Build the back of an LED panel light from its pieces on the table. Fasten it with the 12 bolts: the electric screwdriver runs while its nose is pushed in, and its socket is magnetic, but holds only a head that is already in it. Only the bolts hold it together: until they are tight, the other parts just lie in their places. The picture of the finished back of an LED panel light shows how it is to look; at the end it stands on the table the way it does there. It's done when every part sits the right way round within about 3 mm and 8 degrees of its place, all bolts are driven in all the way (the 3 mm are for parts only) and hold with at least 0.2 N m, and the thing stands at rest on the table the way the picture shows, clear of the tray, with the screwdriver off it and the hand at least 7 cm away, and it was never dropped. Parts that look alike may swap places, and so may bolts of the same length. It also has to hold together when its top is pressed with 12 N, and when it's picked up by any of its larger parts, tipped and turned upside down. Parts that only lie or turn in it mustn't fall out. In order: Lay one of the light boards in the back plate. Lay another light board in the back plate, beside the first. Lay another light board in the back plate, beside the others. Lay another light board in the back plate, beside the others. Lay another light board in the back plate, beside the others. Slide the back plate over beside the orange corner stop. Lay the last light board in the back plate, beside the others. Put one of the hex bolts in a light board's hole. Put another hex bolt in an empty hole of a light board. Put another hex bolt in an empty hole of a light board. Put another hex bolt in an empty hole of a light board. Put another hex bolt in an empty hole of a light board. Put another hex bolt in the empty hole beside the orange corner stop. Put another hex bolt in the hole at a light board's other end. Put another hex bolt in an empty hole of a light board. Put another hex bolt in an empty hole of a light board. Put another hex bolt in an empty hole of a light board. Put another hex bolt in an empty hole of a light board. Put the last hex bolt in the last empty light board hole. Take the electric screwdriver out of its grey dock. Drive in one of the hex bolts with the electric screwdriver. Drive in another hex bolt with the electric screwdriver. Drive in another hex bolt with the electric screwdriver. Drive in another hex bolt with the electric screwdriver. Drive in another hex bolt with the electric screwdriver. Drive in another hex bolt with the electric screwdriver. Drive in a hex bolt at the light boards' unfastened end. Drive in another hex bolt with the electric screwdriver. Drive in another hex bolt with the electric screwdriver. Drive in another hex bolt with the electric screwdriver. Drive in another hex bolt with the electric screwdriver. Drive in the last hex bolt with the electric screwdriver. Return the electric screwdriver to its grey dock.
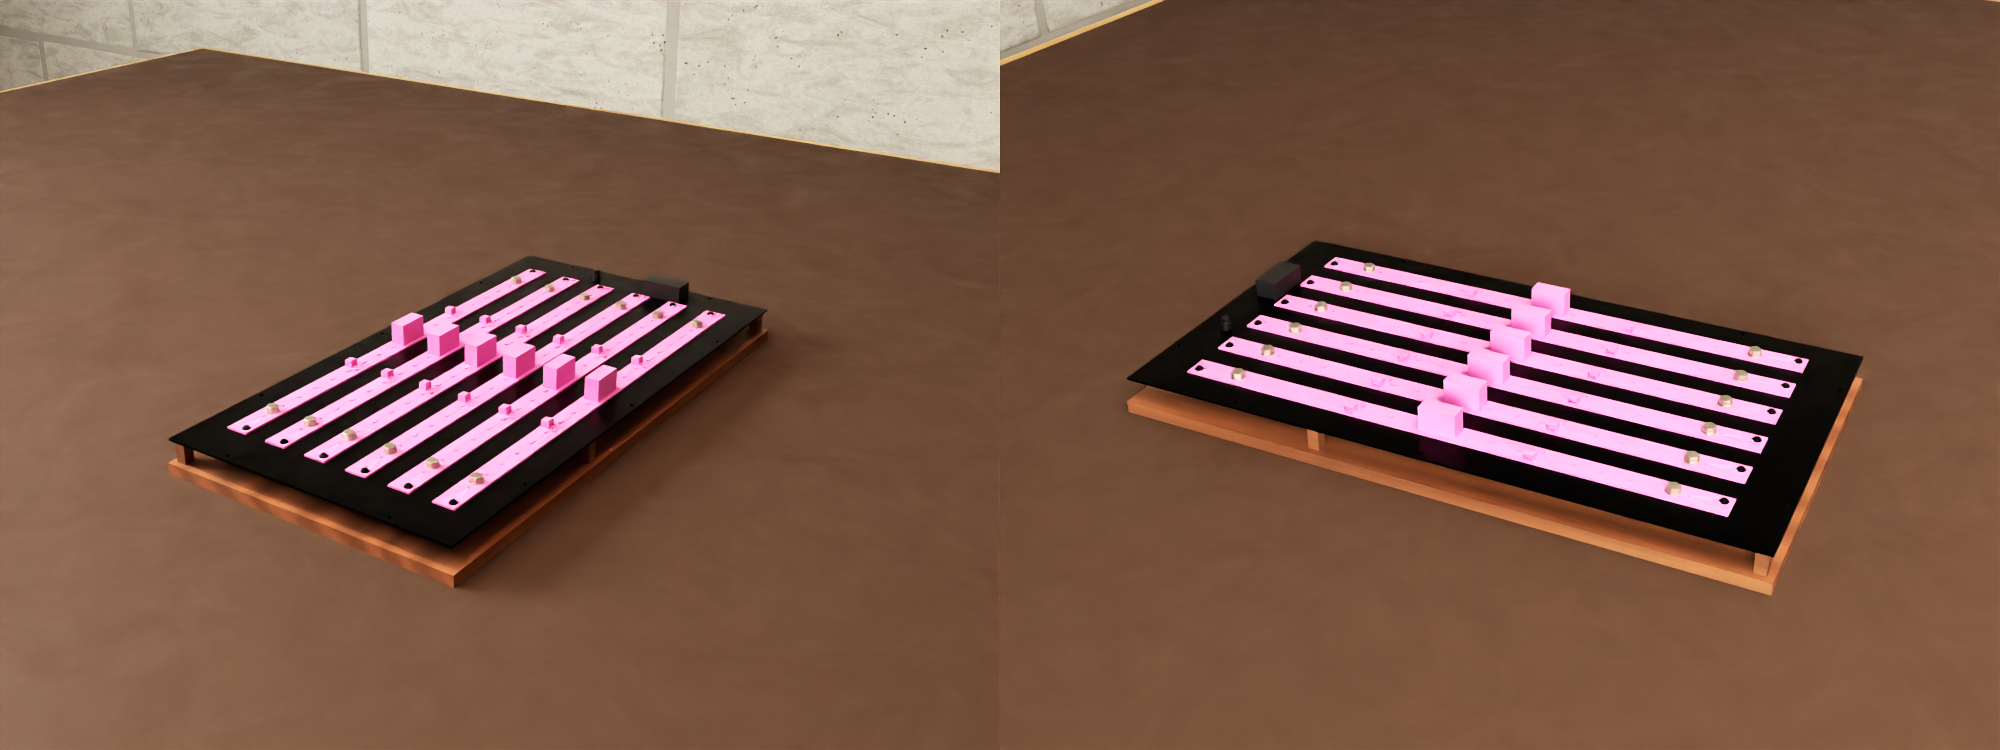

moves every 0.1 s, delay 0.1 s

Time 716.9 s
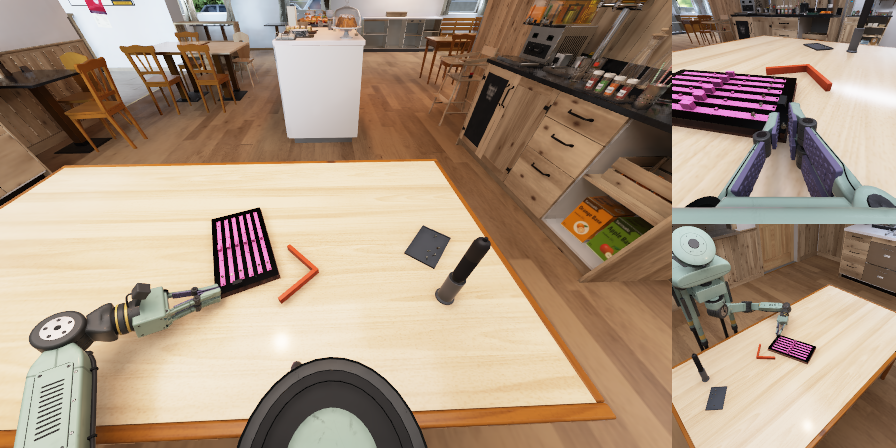C545 R422635318580531551554500416011e426623214 E498545

hold
R500500500
R500500500500500500497
hold
hold
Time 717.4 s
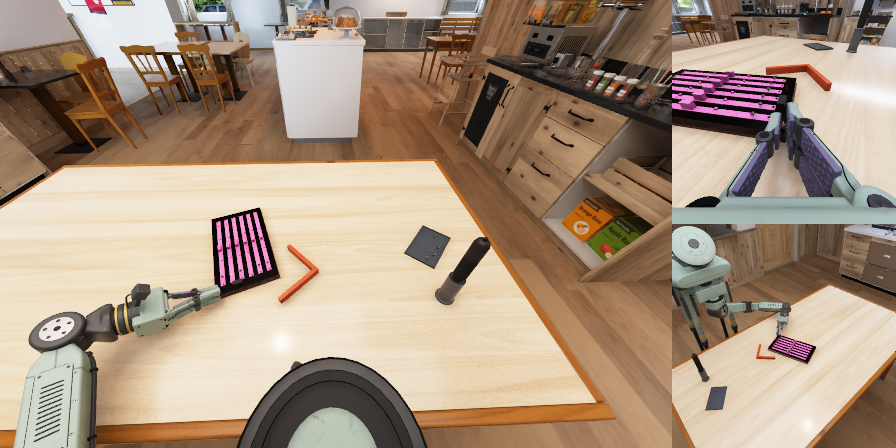C545 R422635318580531551554500416006e426623214 E498545

hold
hold
hold
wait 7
R500500500500500500504
hold
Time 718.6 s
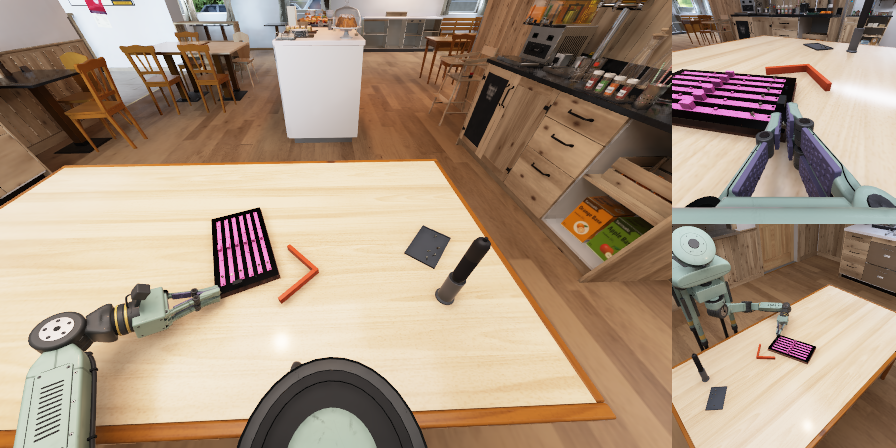C545 R422635318580531551554500416008e426623213 E498545

hold
hold
R500500500500500500505
R500499500
R500498501
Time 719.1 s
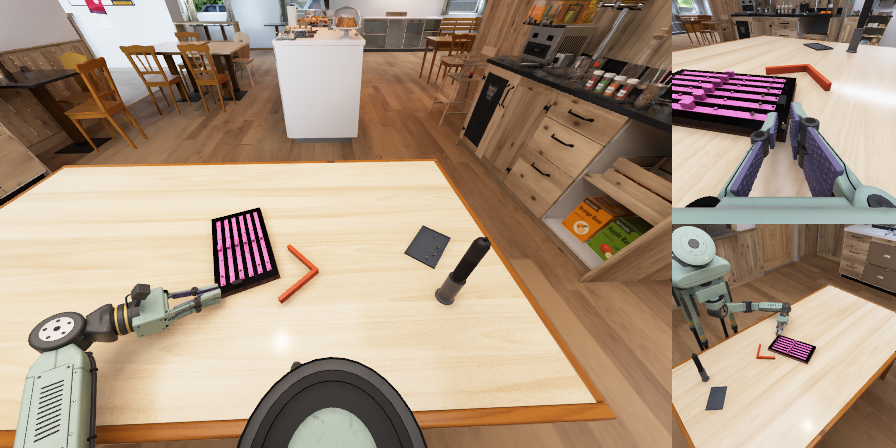C545 R422635318580531551554500416015e426623213 E498545

R500498501
R500499500
hold
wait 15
R500500500500500500496
R500501500
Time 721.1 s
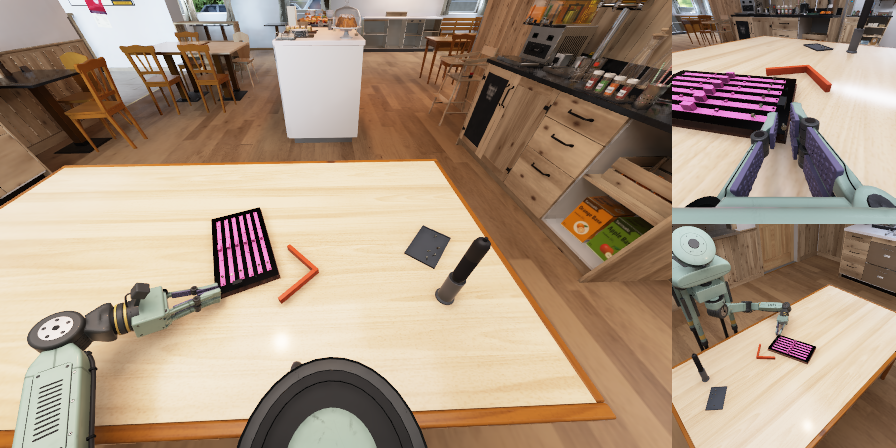C545 R422634318580531551554500416015e426623213 E498545

R500502500500499500500
R500502500
R500502500
hold
R500501500
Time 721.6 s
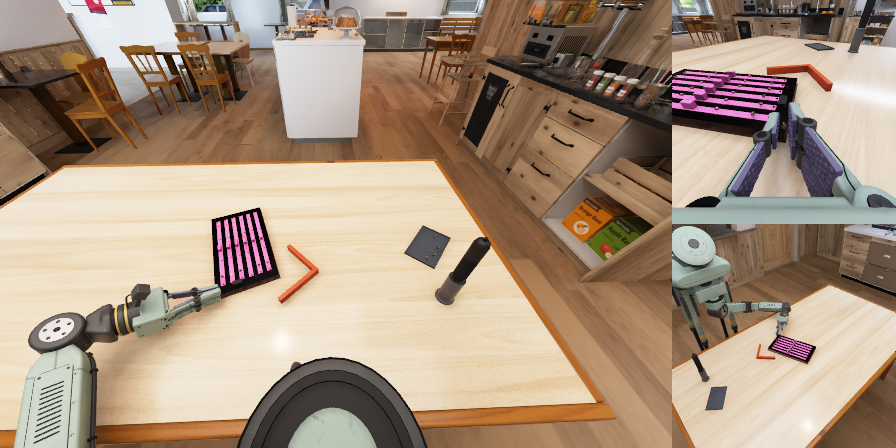C545 R422635318579531552555500416011e426624213 E498545

R500501500500500500496
hold
R500500500
hold
hold
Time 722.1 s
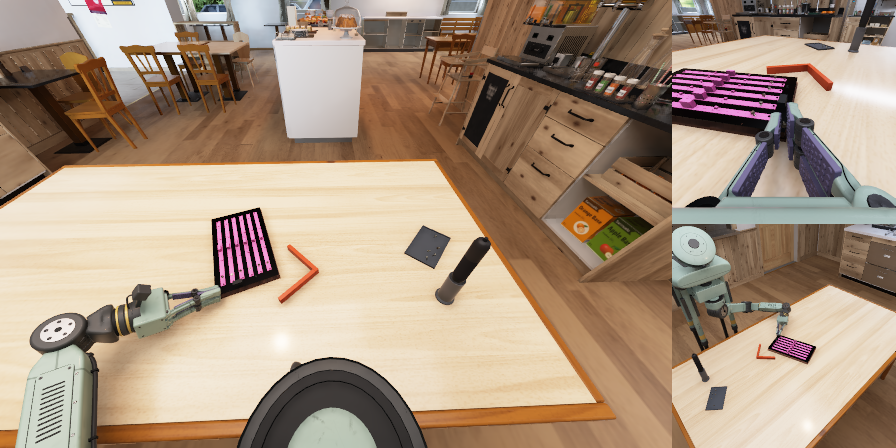C545 R422635318579531552555500416006e426624213 E498545

R500500500500500500497
hold
hold
hold
hold
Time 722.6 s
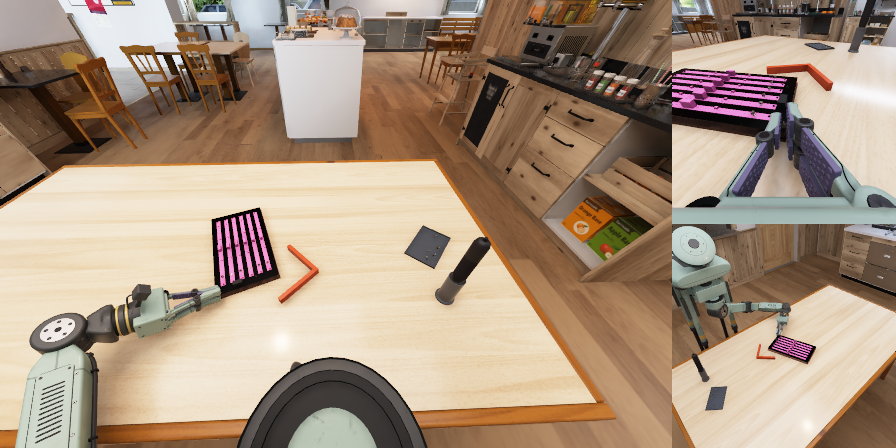C545 R422635318579531552555500416006e426624213 E498545

hold
hold
hold
hold
hold
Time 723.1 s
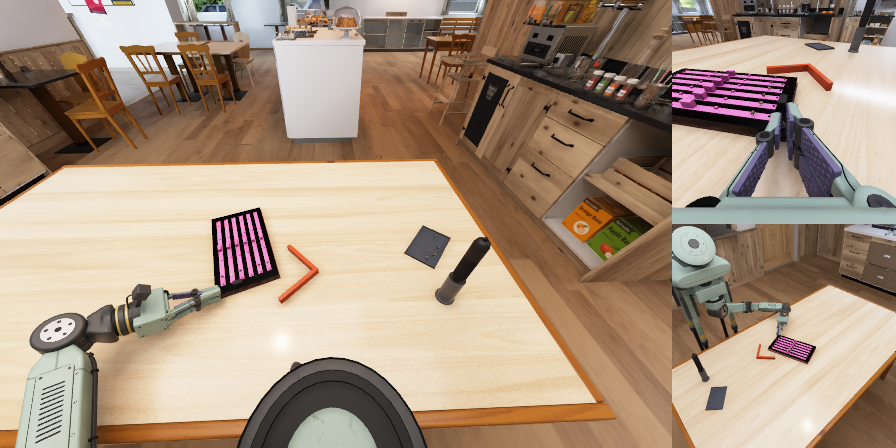C545 R422635318579531552555500416006e426624213 E498545

hold
R500500500500500500504
hold
hold
hold
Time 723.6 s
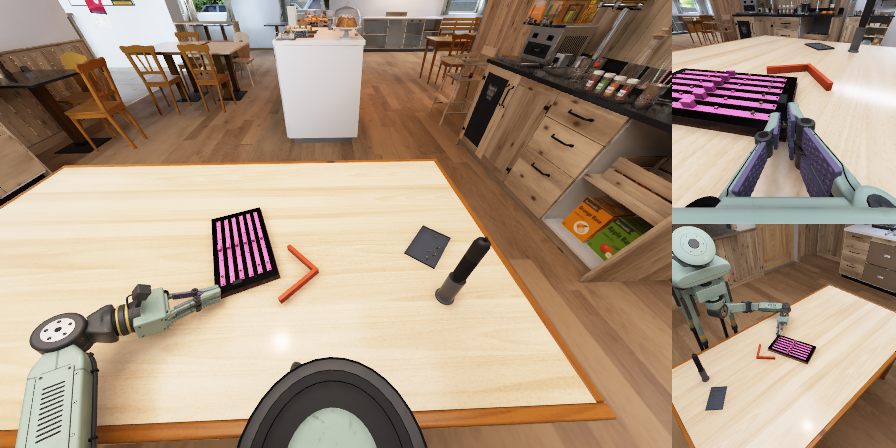C545 R422635318579531552555500416011e426624213 E498545

R500499500500500500505
R500498500
hold
hold
hold
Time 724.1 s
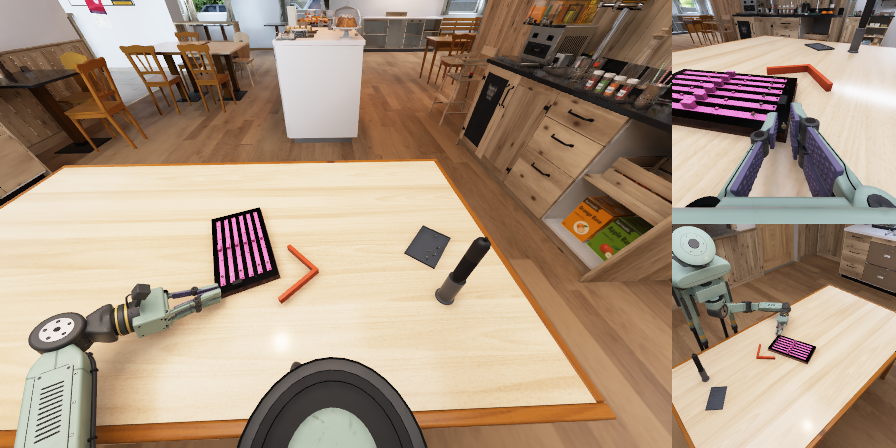C545 R422635318579531552555500416015e426624213 E498545

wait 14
R500500500500500500496
hold
hold
R500501500500501500500
R499502500
R499502500
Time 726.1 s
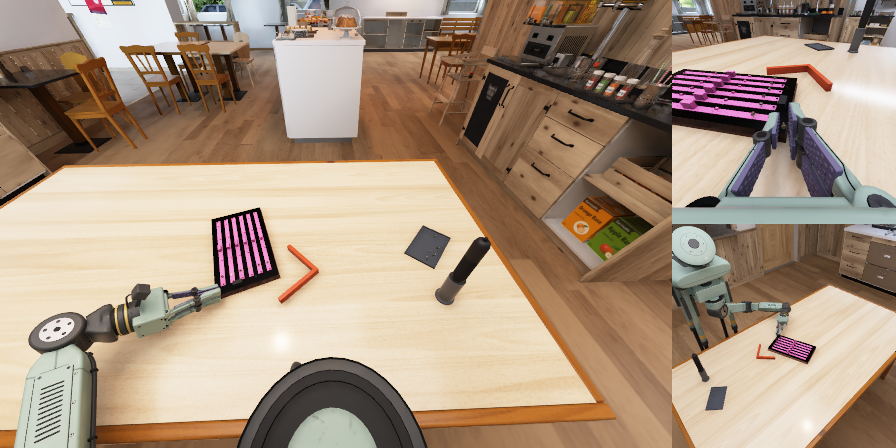C545 R422635318580531551554500416011e426624214 E498545

hold
R500501500
R500501500500500500496
hold
hold
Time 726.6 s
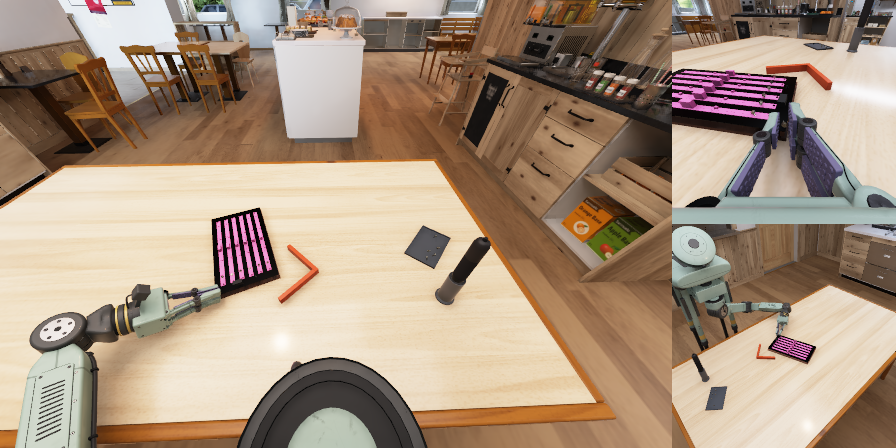C545 R422635318580531551554500416007e426624214 E498545

R500501500500500500497
hold
hold
hold
hold
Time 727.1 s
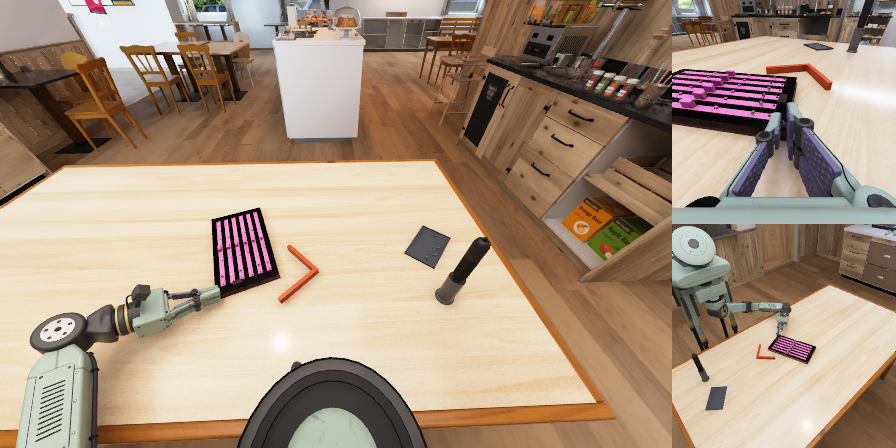C545 R422635318580531551554500416006e426624214 E498545

hold
hold
hold
hold
hold
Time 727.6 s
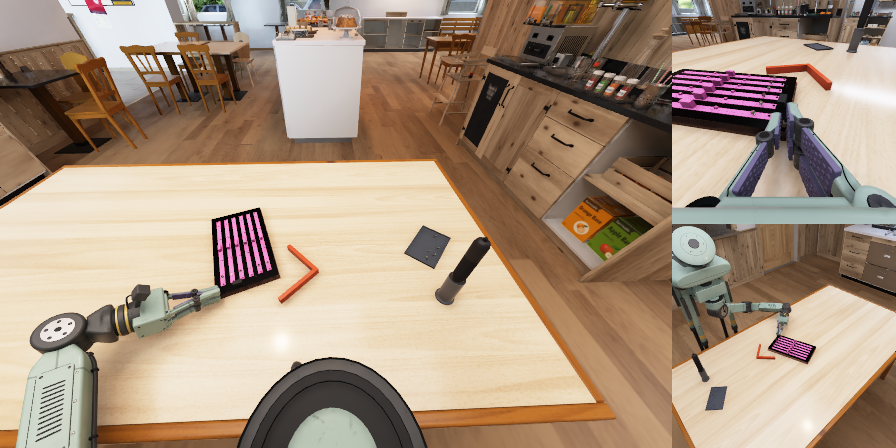C545 R422635318580531551554500416006e426624214 E498545

hold
hold
hold
hold
R500501500500500500504
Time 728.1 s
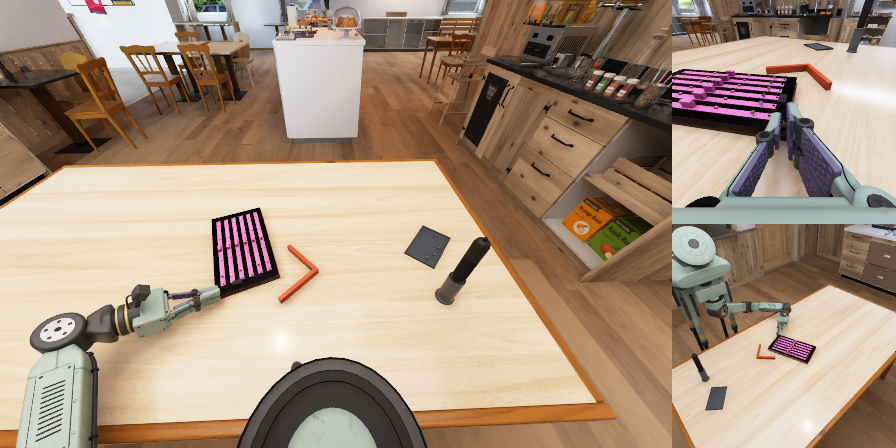C545 R422635318580531551554500416006e426624214 E498545

hold
hold
hold
R500501501500500501505
R500499500
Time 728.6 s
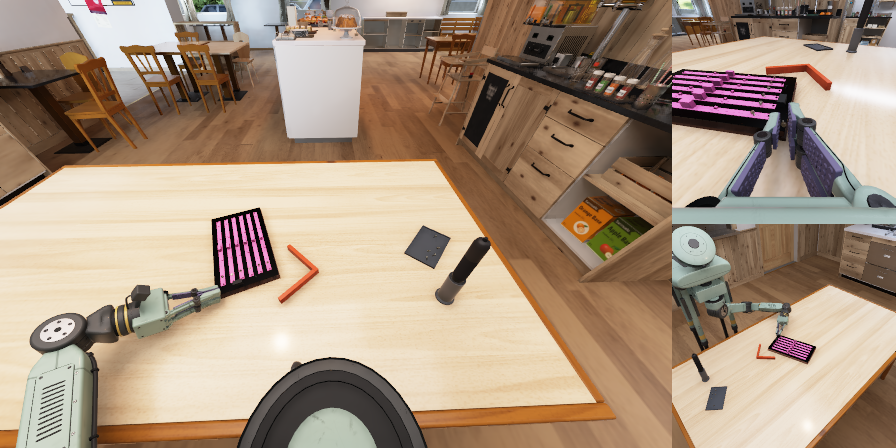C545 R422635318580530551554500416011e426624214 E498545

R500498500499500500500
hold
R500499500
hold
hold
hold
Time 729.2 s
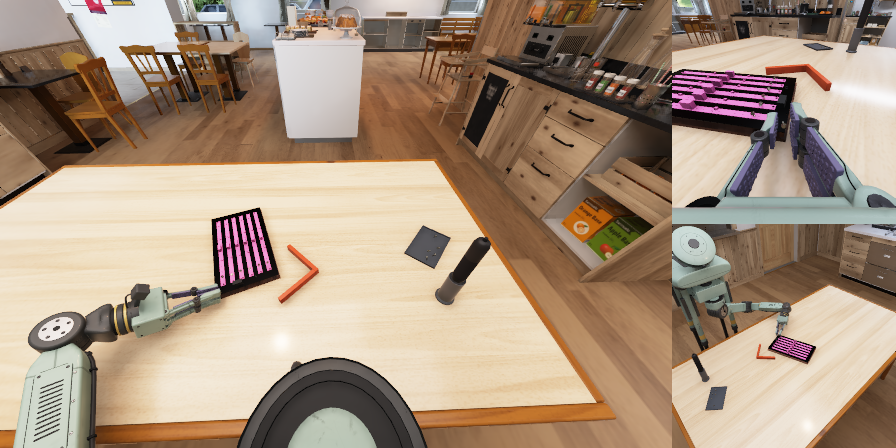C545 R422635318580531551554500416015e426623214 E498545

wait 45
R500500500500500500496
hold
hold
R500501501500501500500
R501501501
R501501501
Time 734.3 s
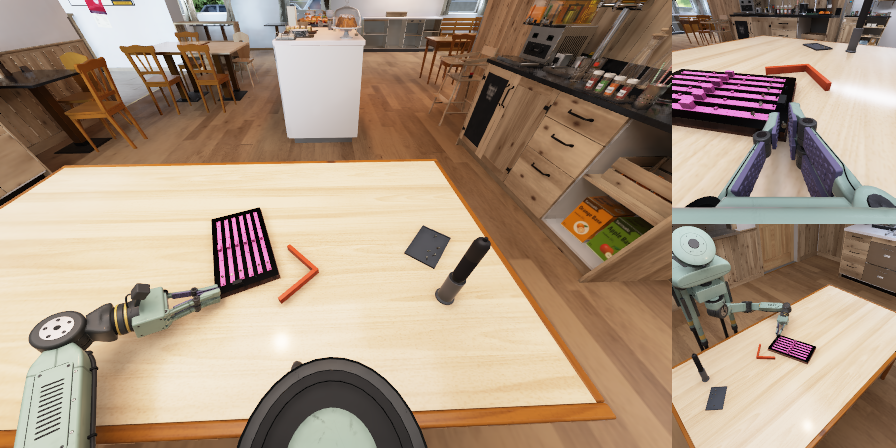C545 R422635318581531550553500415011e426623214 E498545

R501501500500500500496
R500501500
hold
R500501500500500500497
hold
